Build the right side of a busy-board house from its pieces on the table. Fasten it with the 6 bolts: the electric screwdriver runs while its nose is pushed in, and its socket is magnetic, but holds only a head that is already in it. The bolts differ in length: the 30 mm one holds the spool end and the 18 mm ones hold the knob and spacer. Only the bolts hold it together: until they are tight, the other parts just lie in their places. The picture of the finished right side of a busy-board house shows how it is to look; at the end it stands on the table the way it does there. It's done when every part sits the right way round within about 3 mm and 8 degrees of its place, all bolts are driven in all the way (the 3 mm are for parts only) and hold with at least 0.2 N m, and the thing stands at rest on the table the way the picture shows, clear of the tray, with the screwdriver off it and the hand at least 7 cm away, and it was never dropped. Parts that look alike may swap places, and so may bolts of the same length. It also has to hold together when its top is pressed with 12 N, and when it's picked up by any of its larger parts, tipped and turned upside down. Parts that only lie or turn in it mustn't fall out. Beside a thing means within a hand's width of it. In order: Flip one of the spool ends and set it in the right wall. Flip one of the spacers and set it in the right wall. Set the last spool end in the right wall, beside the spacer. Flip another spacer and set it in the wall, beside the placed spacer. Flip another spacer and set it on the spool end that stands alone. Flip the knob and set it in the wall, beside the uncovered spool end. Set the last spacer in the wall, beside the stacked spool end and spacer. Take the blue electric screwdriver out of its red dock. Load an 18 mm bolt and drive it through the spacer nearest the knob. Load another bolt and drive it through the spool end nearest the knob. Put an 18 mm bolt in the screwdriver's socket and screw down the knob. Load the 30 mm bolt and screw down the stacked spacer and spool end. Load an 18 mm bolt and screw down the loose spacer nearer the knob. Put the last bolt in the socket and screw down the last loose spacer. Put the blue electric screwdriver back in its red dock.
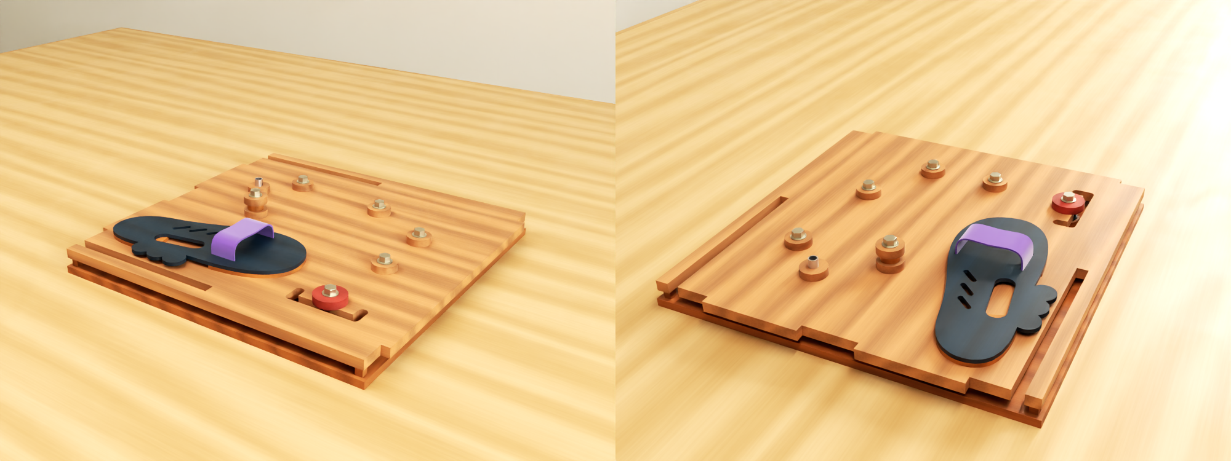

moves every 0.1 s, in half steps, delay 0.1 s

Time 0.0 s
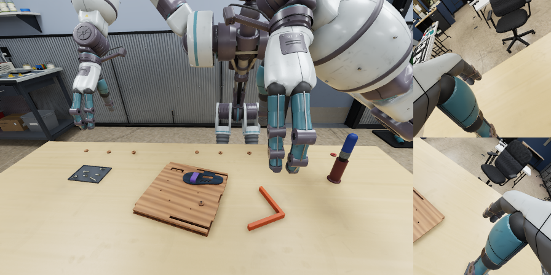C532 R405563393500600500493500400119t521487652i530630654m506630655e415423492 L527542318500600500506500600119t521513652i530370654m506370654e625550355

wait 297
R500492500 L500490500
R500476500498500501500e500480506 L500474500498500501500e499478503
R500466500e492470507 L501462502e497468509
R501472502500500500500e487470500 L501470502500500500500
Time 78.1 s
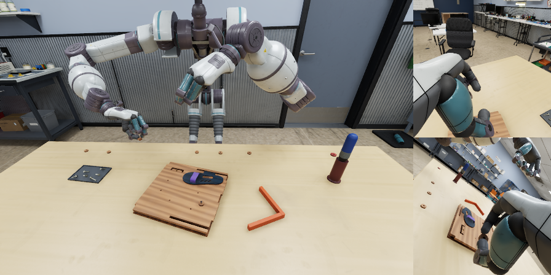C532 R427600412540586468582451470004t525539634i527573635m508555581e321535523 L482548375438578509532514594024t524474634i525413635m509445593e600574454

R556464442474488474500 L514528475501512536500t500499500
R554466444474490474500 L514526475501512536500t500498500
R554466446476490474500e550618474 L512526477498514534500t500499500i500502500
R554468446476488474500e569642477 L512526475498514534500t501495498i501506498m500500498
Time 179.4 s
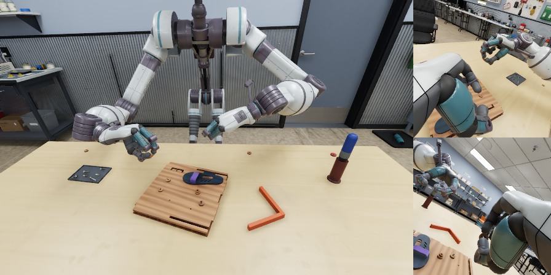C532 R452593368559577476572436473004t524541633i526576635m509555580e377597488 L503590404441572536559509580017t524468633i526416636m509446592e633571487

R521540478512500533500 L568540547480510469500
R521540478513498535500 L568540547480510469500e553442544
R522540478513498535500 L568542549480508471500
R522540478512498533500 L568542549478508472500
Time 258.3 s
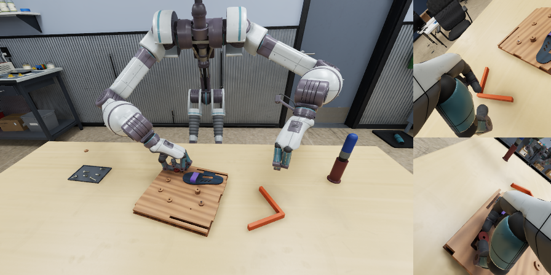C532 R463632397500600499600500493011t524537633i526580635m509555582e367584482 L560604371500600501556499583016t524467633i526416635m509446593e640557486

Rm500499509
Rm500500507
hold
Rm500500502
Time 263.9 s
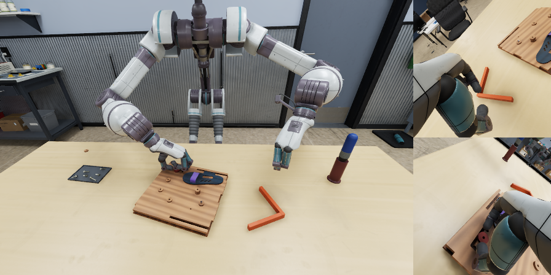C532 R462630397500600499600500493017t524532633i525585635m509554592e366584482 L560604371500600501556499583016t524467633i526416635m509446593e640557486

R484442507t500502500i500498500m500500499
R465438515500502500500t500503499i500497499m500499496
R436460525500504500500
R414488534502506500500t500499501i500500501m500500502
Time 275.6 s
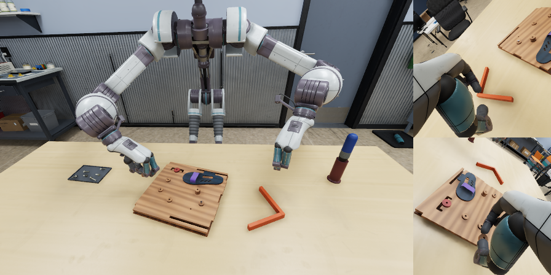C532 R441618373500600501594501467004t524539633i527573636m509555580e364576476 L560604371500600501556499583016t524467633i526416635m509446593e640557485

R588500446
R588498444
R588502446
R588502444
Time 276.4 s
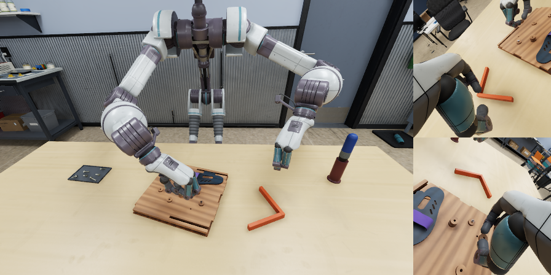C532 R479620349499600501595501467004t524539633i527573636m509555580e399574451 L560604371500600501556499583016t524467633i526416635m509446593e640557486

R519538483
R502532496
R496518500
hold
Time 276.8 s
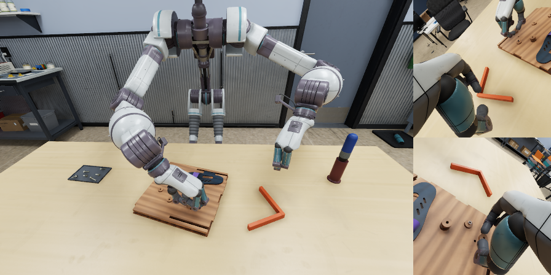C532 R481627347499600500594501467004t524539633i527573636m509555580e403575450 L560604371500600501556499583016t524467633i526416635m509446593e640557486

hold
hold
hold
hold
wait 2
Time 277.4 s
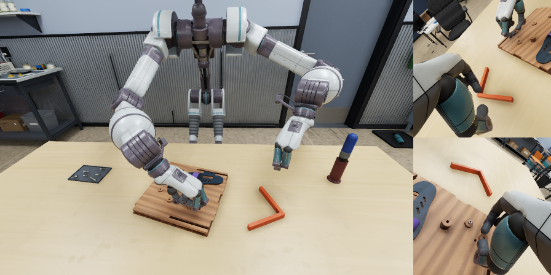C532 R481627347500600500594500467004t524539633i527573636m509555580e403575451 L560604371500600501556499583016t524467633i526416635m509446593e640557486

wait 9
Ri500496498
hold
Rt501504499
hold
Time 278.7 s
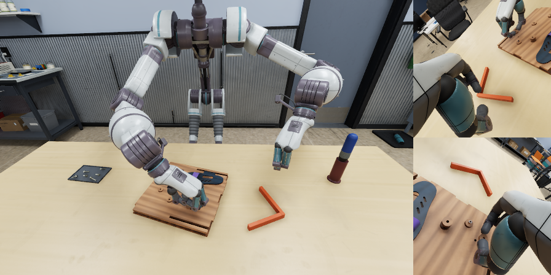C532 R481627347500600500594500467004t524539633i527573636m509555580e403575451 L560604371500600501556499583016t524467633i526416635m509446593e640557486

hold
hold
Rt500504498
hold
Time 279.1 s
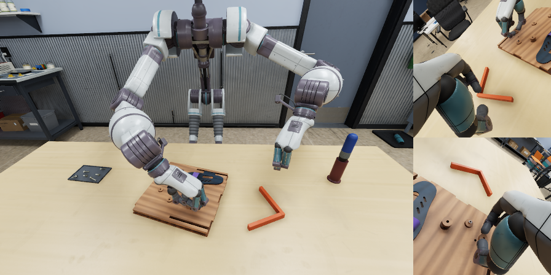C532 R481627347500600500594500467004t525539634i527573636m509555580e403575451 L560604371500600501556499583016t524467633i526416635m509446593e640557486

hold
hold
R500502500
R502506502
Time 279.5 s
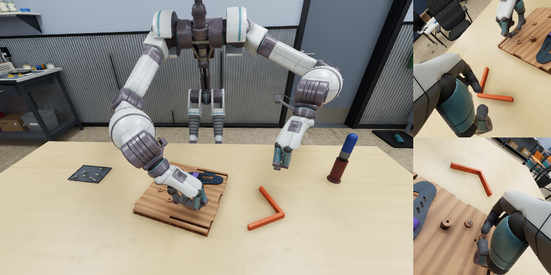C532 R481627347500600500594500467004t525539634i527573636m509555580e403575451 L560604371500600501556499583016t524467633i526416635m509446593e640557486

R502508506
R502510506
R502510506
R502510506
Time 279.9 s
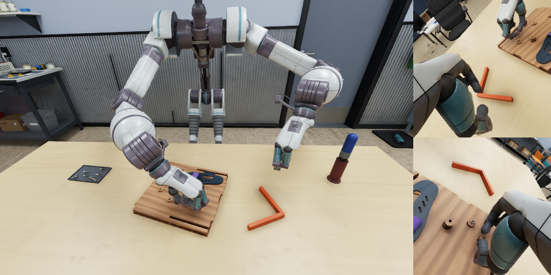C532 R482629348500600500594500467004t525539634i527573636m509555580e403577452 L560604371500600501556499583016t524467633i526416635m509446593e640557486

R502510504
R500510500
R500510500
R500506500
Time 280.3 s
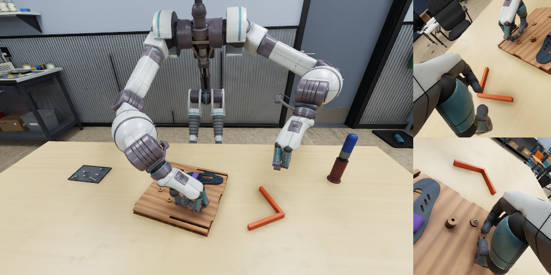C532 R482631349499600500594500467004t525539634i527573636m509555580e403578452 L560604371500600501556499583016t524467633i526416635m509446593e640557486

R500504500
hold
R500504500
hold
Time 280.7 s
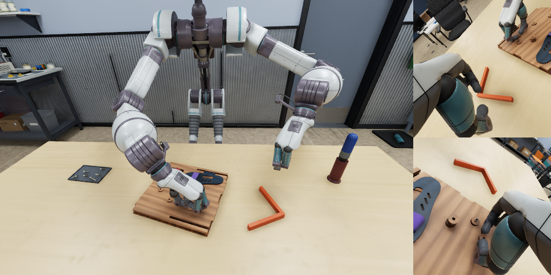C532 R482632349500600500594500467004t525539634i527573636m509555580e403578452 L560604371500600501556499583016t524467633i526416635m509446593e640557486

R500504500
R500500500
hold
hold
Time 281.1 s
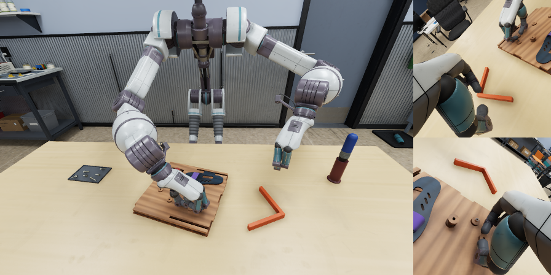C532 R482632349499600500594500467004t524539633i527573636m509555580e403578452 L560604371500600501556499583016t524467633i526416635m509446593e640557486

hold
hold
hold
hold
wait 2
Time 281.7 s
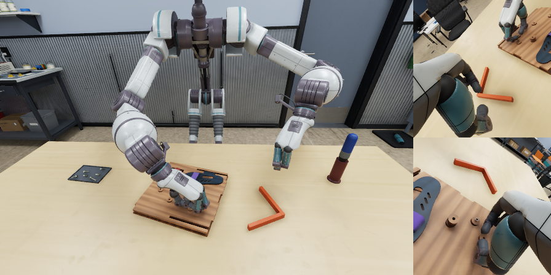C532 R482632349500600500594500467004t524539633i527573636m509555580e403578452 L560604371500600501556499583016t524467633i526416635m509446593e640557486

Rt500502499i500498499
Rt500499500i500501500
hold
Rt500499500
Rt500498500i500503500m500500502
Rt500495500i499507500m500499507
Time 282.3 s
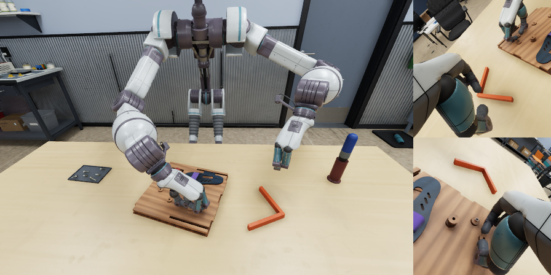C532 R482632349500600500594500467006t524538633i527574636m509555581e403578452 L560604371500600501556499583016t524467633i526416635m509446593e640557486

Rt500494500i499508499m500499509
Rt500496500m500500507
Rt500499500i500502500m500501505
hold
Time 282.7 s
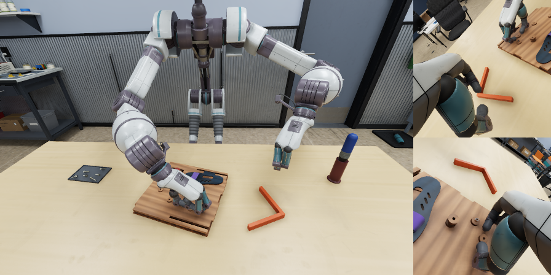C532 R482632349499600500594500467015t524533633i526582635m509554590e403578452 L560604371500600501556499583016t524467633i526416635m509446593e640557486

Rm500500502
hold
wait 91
Le508476495
Le516460493
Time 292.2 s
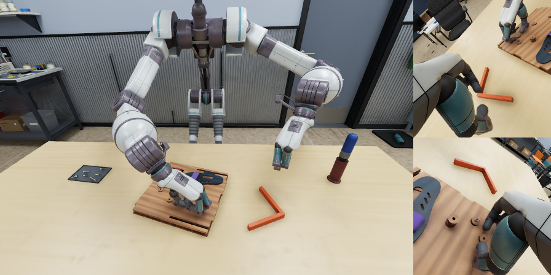C532 R482632349499600500594500467015t524533633i526582635m509554592e403578452 L560604371500600501556499583016t524467633i526416635m509446593e640555485

Le516456493
R498502500 Le512462493
Le512460493
Le510464493
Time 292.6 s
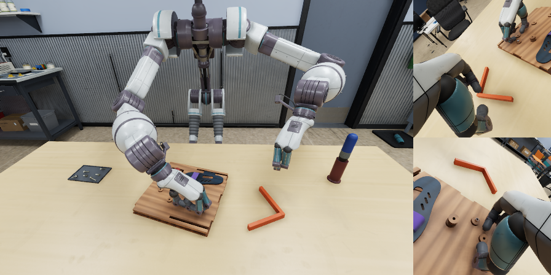C532 R482632348499600500594500467015t524533633i526582635m509554592e403578452 L560604371501600501556499583016t524467633i526416635m509446593e643546483

Le508464493
Le508466493
hold
hold
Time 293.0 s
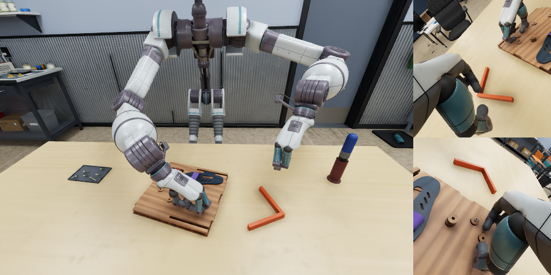C532 R482632349500600500594500467015t524533633i526582635m509554592e403578452 L560604371501600501556499583016t524467633i526416635m509446593e644540482

hold
hold
hold
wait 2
R500496500 L502498504
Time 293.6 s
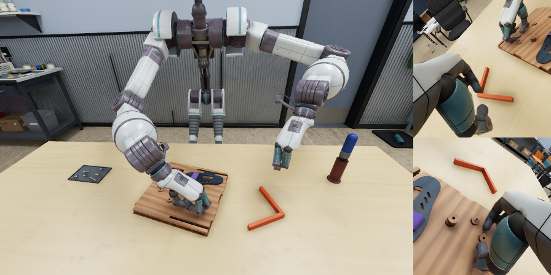C532 R481632349500600500594500467015t524533633i526582635m509554592e403578452 L560604371500600501556499583016t524467633i526416635m509446593e644540482

R500480500 L513494517498496504500
R498460500500502500500t500502500i500498500 L529490534495494508500
R488438507500504500500t500505500i500495500 L548482555491490513500
R469430514500508500500 L561476568489488517500
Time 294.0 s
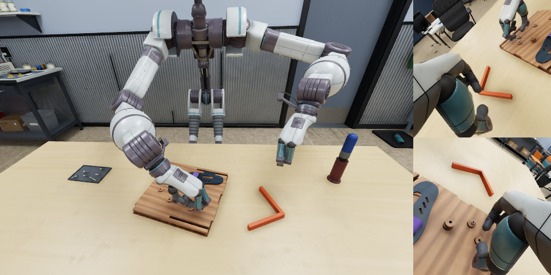C532 R481624349500600500594500466011t524535633i526580635m509554592e400576452 L566602378495600497552505585016t524467633i526416635m509446593e651535493

R440446526500514500500i501495500 L568470575487486519500
R418470536502520500500i501496500 L568470579487484519500
R406484537502524500500t500501500 L568470579489484521500
R406488535502524500500t500502500e416502556 L570472577489486521500
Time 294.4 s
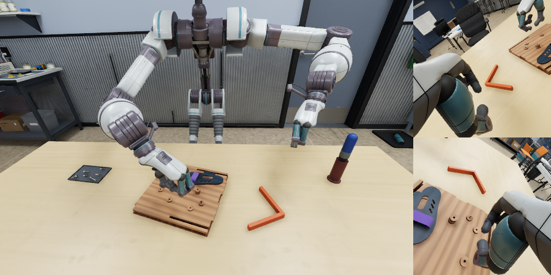C532 R465615356499600499588500453005t524539633i527575635m509554592e384577461 L580595394482597486540520589016t524467633i526416635m509446593e660516517

R408488537502524500500t500504500 L572474575487486521500
R409486539500524500500t500501499i500498499 L572476575487484521500
R407486539500524500500t500502499i500496499m500500496 L570476575487484521500
R404486537502524500500i500497499 L565476571488482523500
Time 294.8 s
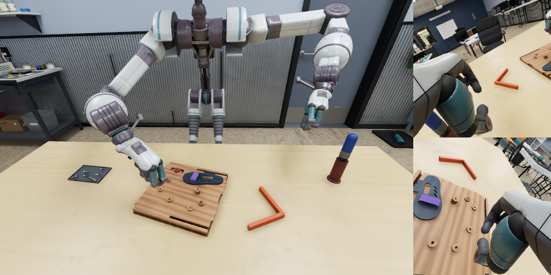C532 R444612364499600499578500437002t524541633i527573635m509554591e367577474 L595589410470592473526535590016t524467633i526416635m509446593e661494538

R406488537502524500500t500501501i500502501m500500502 L559480562486480525500
R408486537502524500500m500500503 L552486550484480525500
R410484537502524500500 L547494535484480525500
R410482535500524500500m500500501 L538500521484480525500
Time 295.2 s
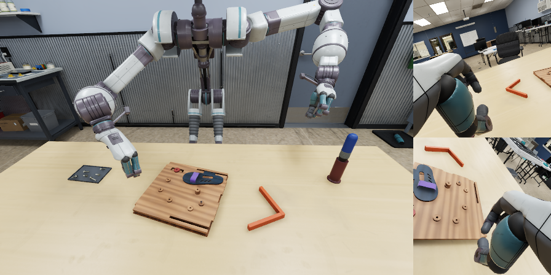C532 R424609372500600500565500424002t524542634i527574636m509554592e353574488 L606584421459581457504548587016t524467633i526416635m509446593e659486552

R408484535500524502500 L529504508484480525500
R406484535502524502500e444466562 L524506498484480525500
R410488533502522500500 L520508493484480525500
R420490530500518500500 L517510489484480525500
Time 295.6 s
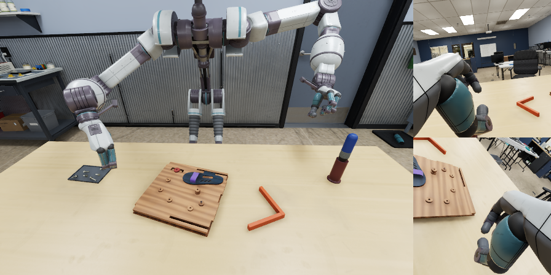C532 R404605380499600500550500414002t524542634i527574636m509554593e341568502 L611584421452566442482557580016t524467633i526416635m509446593e660489552

R442494524500514500500 L517510489484478525500
R463494515502510500500 L517508489484478525500
R482498505 L517510489482480525500
L515512489482480525500
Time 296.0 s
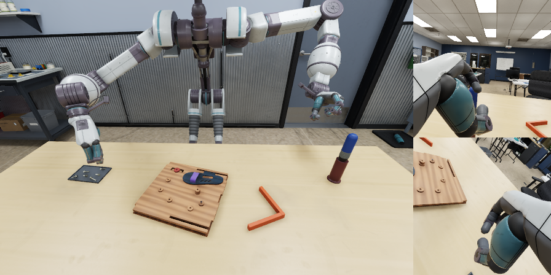C532 R395604383500600500543500410002t524542634i527574636m509554593e337565508 L615584419451548427459561568016t524467633i526416635m509446593e661496546

R500502498500500502500 L513512489484478525500
R500500500 L511510487484478525500
L509510487484478525500
L511510489484478525500
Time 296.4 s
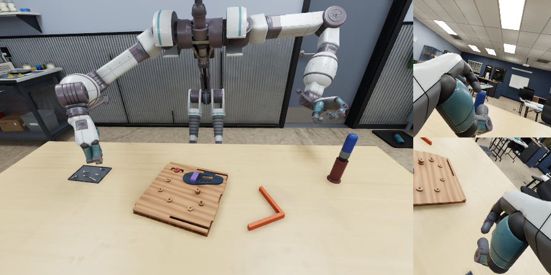C532 R395604383499600500543501410002t524542634i527574636m509554593e337565508 L619585416456529415437558552016t524467633i526416635m509446593e662504538

L511510487482480525500
L511510485482480525500
L511510485484478525500
L511508485484478525500
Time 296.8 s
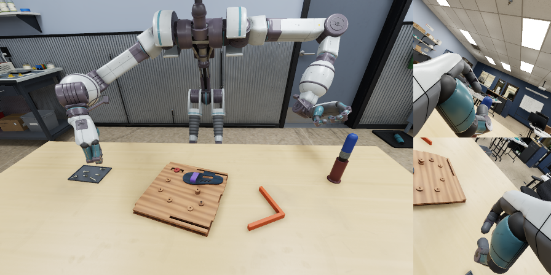C532 R395604383499600500543501410002t524542634i527574636m509554593e337565508 L622586413466510406420550534016t524467633i526416635m509446593e662513529

L509508485484478525500
L507508485484478525500
L507508485482478525500
L509508485482478525500
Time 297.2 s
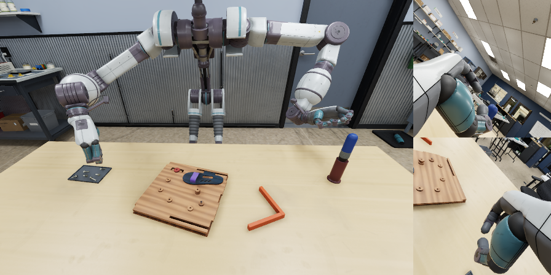C532 R395604383499600500543501410002t524542634i527574636m509554593e337565508 L625587410481493402408537515016t524467633i526416635m509446593e660521520

L509508483484480527500
L509506483484480527500
L509506483484478525500
L509506483484478525500
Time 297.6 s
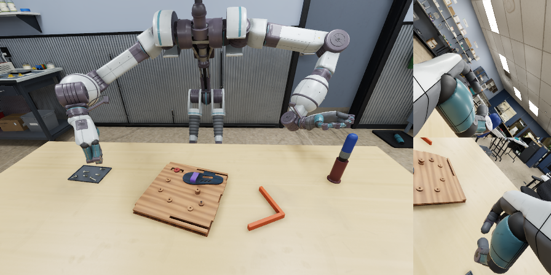C532 R395604383499600500543501410002t524542634i527574636m509554593e337565508 L628588408499479402402519497016t524467633i526416635m509446593e658529511

L509506483484480523500
L505506486485484521500
L503504488489486517500
L503502492493490513500
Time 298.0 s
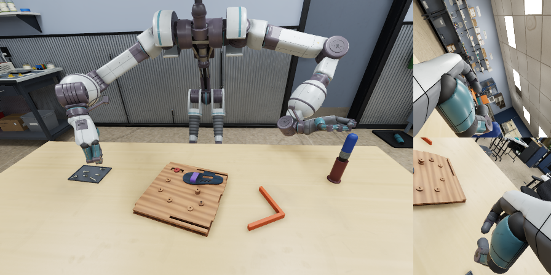C532 R395604383499600500543501410002t524542634i527574636m509554593e337565508 L631588405515470406401503484016t524467633i526416635m509446593e655535505

L500500496496494506500
hold
hold
hold
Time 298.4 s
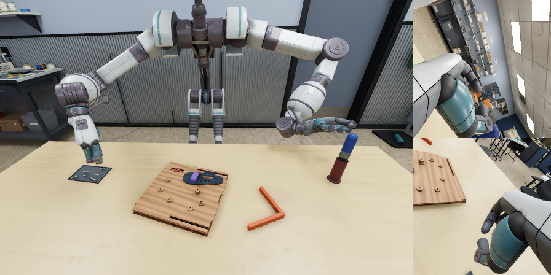C532 R395604383499600500543501410002t524542634i527574636m509554593e337565508 L631588405518469407402500481016t524467633i526416635m509446593e654536504

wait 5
Lt507497502i500498500m500500502
Lt534481502i502493499m499497509
Lt554459493i504488497m498482527
Lt552440476i506487497m498464534
Lt523433461i504494496m499458531
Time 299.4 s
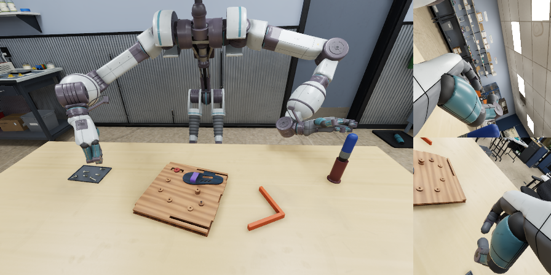C532 R395604383499600500543501410002t524542634i527574636m509554593e337565508 L631588405518469407402500481000t572439633i529407633m507435614e654536504

Lt502454470i503495497m500475515
Lt497479483m500488505
Lt496493495m500492502
Lt497498500
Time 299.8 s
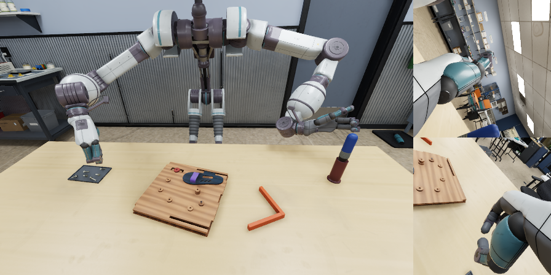C532 R395604383499600500543501410002t524542634i527574636m509554593e337565508 L631588405518469407402500481000t586384598i533400630m507401636e654536504

Lt497499501
hold
hold
L500502498
L495502486
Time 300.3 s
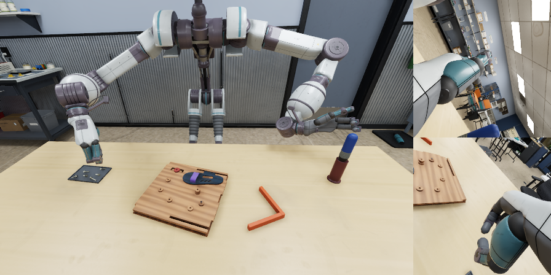C532 R395604383499600500543501410002t524542634i527574636m509554593e337565508 L631588404518469407402500481000t583382598i533400629m507395637e654536504

L490504471
L482508451
L475510434
L470510424500500502500e472528448
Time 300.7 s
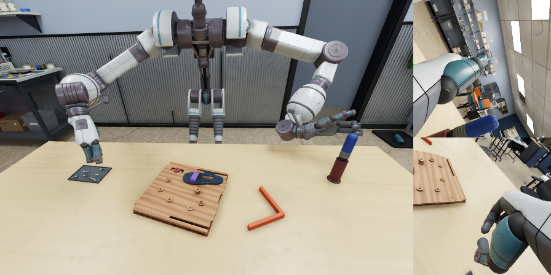C532 R395604383499600500543501410002t524542634i527574636m509554593e337565508 L627590395518469407402500481000t583382598i533400629m507395637e651541498

L468510422
L473508428e473538466
L478508441502502500500e479540481
L485506459e483534491
